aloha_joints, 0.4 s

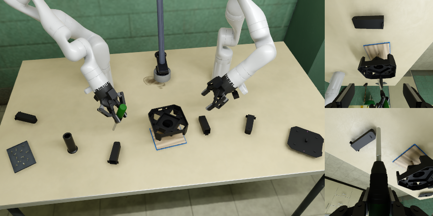R joints -65 39 -87 126 50 24 174, 474 -234 222, 43 42 -80, -71 71 -1, 31. L joints 17 23 26 114 -57 68 -47, 438 145 226, 0 -67 -74, 100 0 0, 85. Camera 1292 -143 1121, -68 7 -73, 12 99 -1
[0.288, 0.395, 0.461, 1.992, -0.998, 1.194, -0.828, 1.00, -1.141, 0.680, -1.520, 2.201, 0.876, 0.425, 3.043, 0.36]

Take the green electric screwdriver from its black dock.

[0.290, 0.394, 0.462, 1.992, -0.996, 1.193, -0.830, 1.00, -1.099, 0.883, -1.654, 2.179, 0.992, 0.646, 3.069, 0.25]
